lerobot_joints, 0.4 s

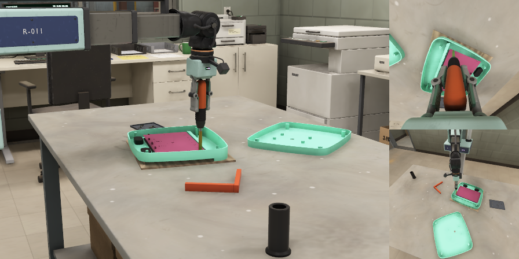R joints -15 89 118 118 3 -89 -91, 712 193 166, -2 6 -100, -96 -28 1, 30. Torso joints 675. Base. Camera 56 -1239 473, 40 89 -23, 91 -41 -1
{"j1.pos": -15.5, "j2.pos": 88.9, "j3.pos": 118.2, "j4.pos": 118.2, "j5.pos": 2.6, "j6.pos": -89.5, "j7.pos": -90.8, "grip.pos": 31, "t1.pos": 675.1, "forward.pos": 0.0, "left.pos": 0.0, "turn_left.pos": 0.0}

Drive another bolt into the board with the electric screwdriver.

{"j1.pos": -14.8, "j2.pos": 88.0, "j3.pos": 123.9, "j4.pos": 123.9, "j5.pos": 3.3, "j6.pos": -91.1, "j7.pos": -72.1, "grip.pos": 21, "t1.pos": 674.2, "forward.pos": 0.0, "left.pos": 0.0, "turn_left.pos": 0.0}
